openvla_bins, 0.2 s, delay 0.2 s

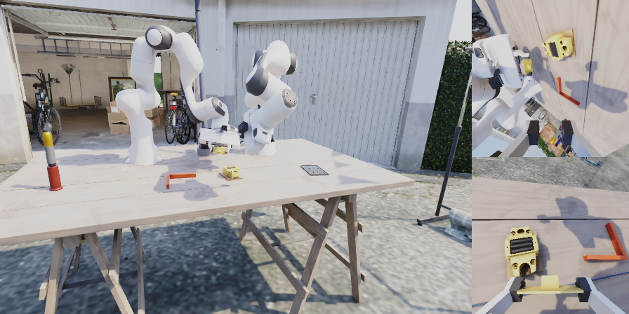R -81 -33 1327, 1 84 -55, -96 -15 -24, 60. L 28 -72 1111, -55 45 71, 1 85 -53, 26. Camera 448, 2 -96 -28

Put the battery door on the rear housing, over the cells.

140 128 94 84 105 120 160 128 128 128 128 128 128 83
